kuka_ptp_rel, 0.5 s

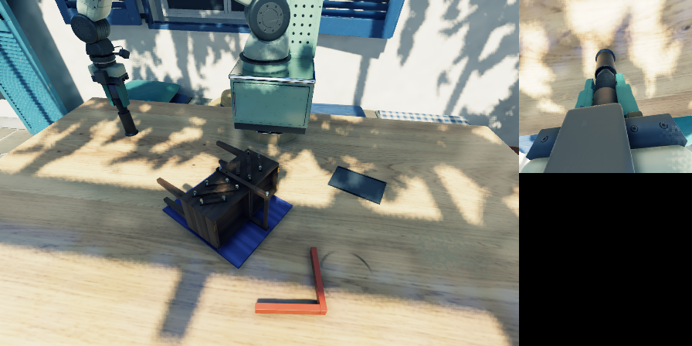R joints 73 47 -7 102 11 32 -87, 98 -516 125, 0 0 -100, 1 -100 0, 32. Camera 816 61 502, -74 -9 -66, -14 99 1

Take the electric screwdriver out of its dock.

PTP_REL {A1 -1.39, A2 -8.09, A3 -1.42, A4 -0.11, A5 -1.72, A6 8.19, A7 1.73}
GRIP(22.4)
